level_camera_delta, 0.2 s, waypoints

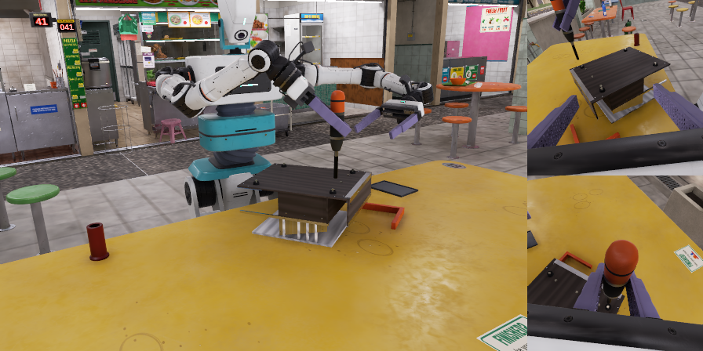R 188 195 1020, 73 68 -6, -8 0 -100, 34. L 341 262 1314, -76 36 -54, -58 0 81, 128. Base. Camera 500, -1 29 96, 100 4 0

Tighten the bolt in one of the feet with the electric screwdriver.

R499504500500500500466 L500500500 B500500500
